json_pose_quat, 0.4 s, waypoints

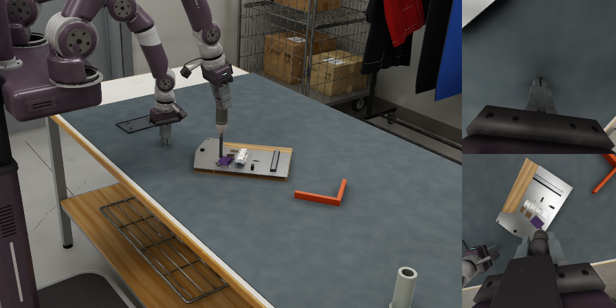R 488 -230 233, 26 -2 -96, -8 -100 0, 36. L 438 35 13, 0 6 -100, -100 6 1, 2. Base. Camera -435 -1485 845, 54 71 -45, 80 -60 2
{"right": {"position": [0.488, -0.230, 0.233], "rotation": [0.006, 0.990, -0.042, 0.132], "gripper": 0.036}, "left": {"position": [0.438, 0.035, 0.013], "rotation": [0.019, -0.684, 0.729, 0.022], "gripper": 0.002}, "base": [0.000, 0.000, 0.000]}

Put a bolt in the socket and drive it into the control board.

{"right": {"position": [0.507, -0.266, 0.260], "rotation": [0.006, 0.990, -0.042, 0.133], "gripper": 0.027}, "left": {"position": [0.438, 0.034, 0.013], "gripper": 0.000}}
